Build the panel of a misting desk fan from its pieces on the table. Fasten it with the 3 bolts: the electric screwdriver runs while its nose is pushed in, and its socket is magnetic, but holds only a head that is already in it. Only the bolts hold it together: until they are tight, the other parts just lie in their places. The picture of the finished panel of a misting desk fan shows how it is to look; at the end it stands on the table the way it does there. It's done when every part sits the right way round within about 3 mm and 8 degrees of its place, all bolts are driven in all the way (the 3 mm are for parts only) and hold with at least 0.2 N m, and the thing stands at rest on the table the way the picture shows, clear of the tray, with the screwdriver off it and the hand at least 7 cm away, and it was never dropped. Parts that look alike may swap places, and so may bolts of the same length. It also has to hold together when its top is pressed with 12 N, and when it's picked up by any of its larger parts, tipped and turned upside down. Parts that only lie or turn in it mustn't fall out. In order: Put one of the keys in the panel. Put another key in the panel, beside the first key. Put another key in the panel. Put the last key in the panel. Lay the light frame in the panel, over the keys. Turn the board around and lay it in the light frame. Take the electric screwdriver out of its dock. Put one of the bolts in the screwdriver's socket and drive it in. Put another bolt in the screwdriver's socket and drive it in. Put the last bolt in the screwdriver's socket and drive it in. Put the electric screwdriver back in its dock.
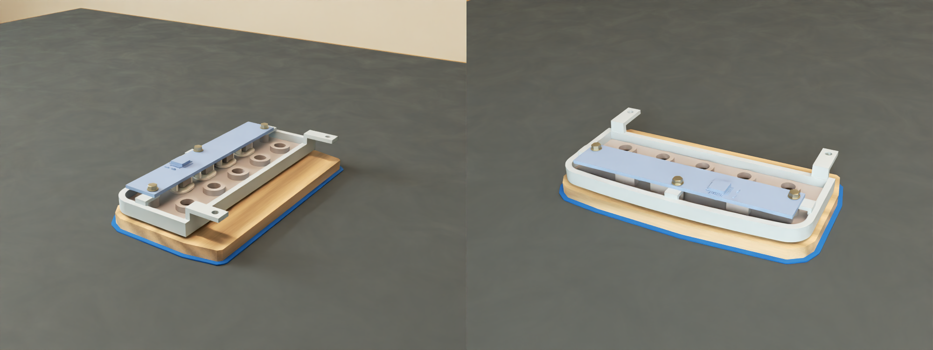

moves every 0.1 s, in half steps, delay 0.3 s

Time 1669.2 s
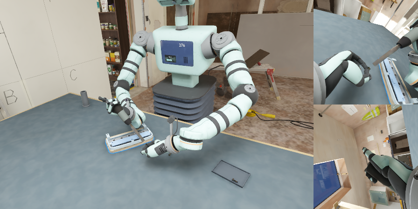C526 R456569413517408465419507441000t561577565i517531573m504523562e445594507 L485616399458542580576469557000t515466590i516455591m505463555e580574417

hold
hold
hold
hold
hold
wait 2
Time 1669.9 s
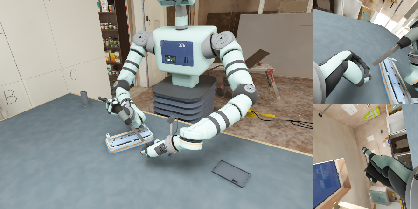C526 R456569413517408465419507441000t561577565i517531573m504523562e445594507 L485616399458542580576469557000t515466590i516455591m505463555e580574417

hold
hold
Lt501499500
hold
hold
Lt500498499i500502499
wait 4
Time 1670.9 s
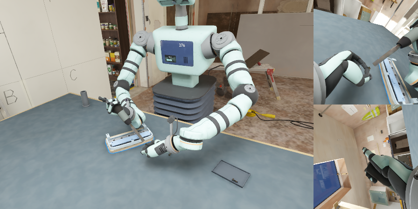C526 R456569413517408465419507441000t561577565i517531573m504523562e445594507 L485616399458542580576469557000t516467590i516455590m505463555e580574417

hold
hold
hold
hold
hold
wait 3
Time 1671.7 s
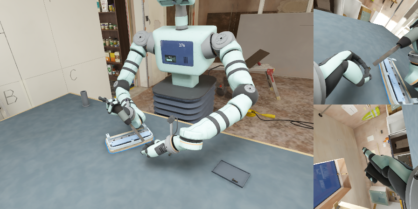C526 R456569413517408465419507441000t561577565i517531573m504523562e445594507 L484616399458542580576469557000t515467590i516455591m505463555e580574417

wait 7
Li500502500
hold
hold
Lt500497499
hold
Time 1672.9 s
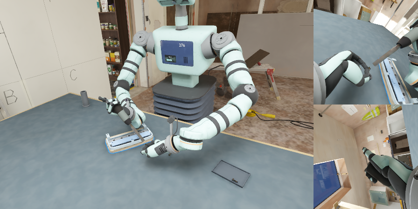C526 R456569413517408465419507441000t561577565i517531573m504523562e445594507 L485616399458542580576469557000t515467590i516455591m505463555e580574417

hold
Li501503498
hold
hold
hold
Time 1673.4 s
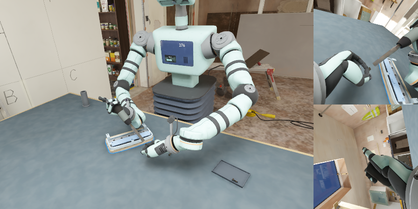C526 R456569413517408465419507441000t561577565i517531573m504523562e445594507 L484616399458542580576469557000t515466590i516455592m505463555e580574417

hold
Li500503499
hold
hold
hold
